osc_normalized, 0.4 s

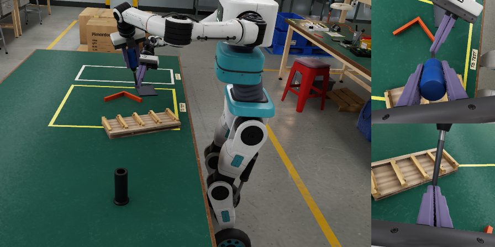R 488 -14 117, 14 82 -55, 98 -17 0, 1. L 500 65 246, -7 -45 -89, -90 -35 25, 35. Base. Camera 315 1519 724, -4 -89 -46, -100 0 7

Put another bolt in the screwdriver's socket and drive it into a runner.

[0.000, 0.000, 0.000, 0.000, 0.000, 0.000, 1.00, 0.000, 0.000, 0.000, 0.000, 0.000, 0.000, 1.00, 0.000, 0.000, 0.000]
